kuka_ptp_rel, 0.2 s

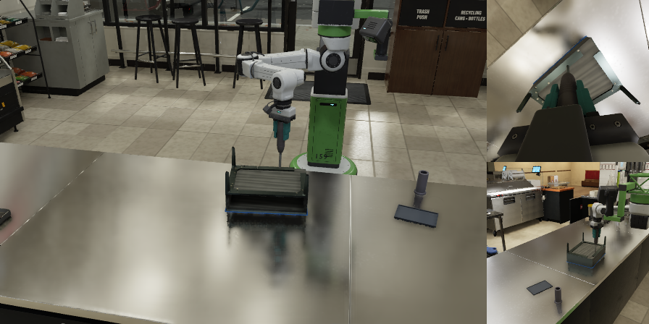R joints 84 85 -89 135 87 -94 -105, 695 -173 234, 1 0 -100, 41 91 0, 33. Torso joints 427. Base. Camera 2366 3 965, -87 -17 -45, -19 98 -1

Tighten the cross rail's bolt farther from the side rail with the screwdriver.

PTP_REL {A1 -0.01, A2 -0.03, A3 -0.04, A4 0.00, A5 -0.05, A6 0.01, A7 0.01}
GRIP(23.1)
